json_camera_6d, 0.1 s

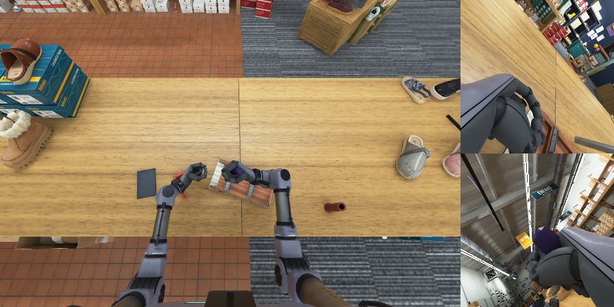R -34 95 597, -83 42 -36, -39 -91 -16, 0, tips 35 64 102, 21 39 66, 5 38 66, -11 34 62, -26 31 59. L -109 84 819, 97 -8 24, 23 70 -68, 0, tips 15 -40 107, 21 -50 109, 5 -44 66, -12 -42 58, -27 -39 53. Base. Head 0 69. Camera 1645, 0 -36 -93
{"right": {"position": [-0.034, 0.095, 0.597], "rotation": [0.397, -0.005, -0.918, -0.389, -0.907, -0.163], "gripper": 0.000, "thumb": [0.035, 0.064, 0.102], "index": [0.021, 0.039, 0.066], "middle": [0.005, 0.038, 0.066], "ring": [-0.011, 0.034, 0.062], "little": [-0.026, 0.031, 0.059]}, "left": {"position": [-0.109, 0.084, 0.819], "rotation": [0.118, -0.711, -0.693, 0.226, 0.699, -0.678], "gripper": 0.000, "thumb": [0.015, -0.040, 0.107], "index": [0.021, -0.050, 0.109], "middle": [0.005, -0.044, 0.066], "ring": [-0.012, -0.042, 0.058], "little": [-0.027, -0.039, 0.053]}, "base": [0.000, 0.000, 0.000], "head": [0.000, 1.200]}

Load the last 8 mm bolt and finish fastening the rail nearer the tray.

{"right": {"position": [-0.034, 0.094, 0.597], "rotation": [0.394, -0.001, -0.919, -0.390, -0.906, -0.166], "gripper": 0.000, "thumb": [0.035, 0.065, 0.102], "index": [0.019, 0.046, 0.059], "middle": [0.009, 0.047, 0.058], "ring": [-0.008, 0.042, 0.054], "little": [-0.025, 0.041, 0.047]}, "left": {"position": [-0.068, 0.082, 0.815], "rotation": [0.106, -0.524, -0.845, 0.319, 0.823, -0.470], "gripper": 0.000, "thumb": [0.017, -0.041, 0.107], "index": [0.021, -0.048, 0.107], "middle": [0.005, -0.044, 0.066], "ring": [-0.011, -0.042, 0.058], "little": [-0.027, -0.039, 0.053]}, "base": [0.000, 0.000, 0.000], "head": [0.000, 1.200]}
